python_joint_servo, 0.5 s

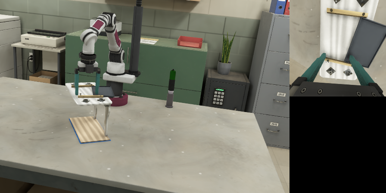R joints 0 38 70 -25 86 -59, 484 2 210, 0 -1 -100, -57 82 0, 80. Camera 1778 473 669, -94 -15 -32, -19 98 9
arm.servo_j([-0.004, 0.660, 1.218, -0.434, 1.499, -1.036])
arm.gripper.move(0.080)

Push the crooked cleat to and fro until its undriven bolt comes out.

arm.servo_j([-0.003, 0.653, 1.181, -0.456, 1.555, -1.058])
